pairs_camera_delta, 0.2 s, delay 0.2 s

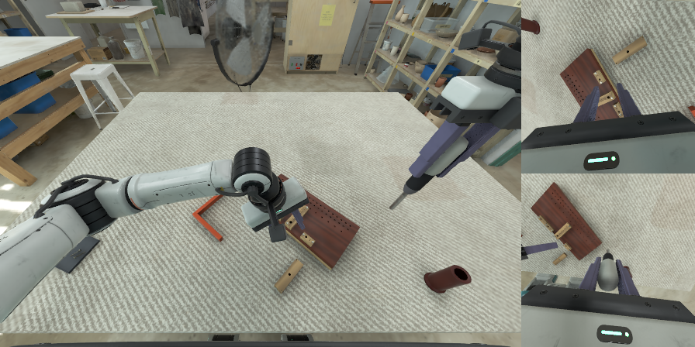R 331 -8 364, 0 67 74, 100 0 0, 34. L 82 145 487, 37 58 73, -87 50 4, 42. Base. Head 0 48. Camera 553, 0 -67 -74

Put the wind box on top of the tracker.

R: position x=+0 y=+0 z=-1 rotation rx=+0.0 ry=-0.2 rz=+0.0 grip=-34 | L: position x=-3 y=+39 z=-24 rotation rx=+6.9 ry=+11.9 rz=+29.9
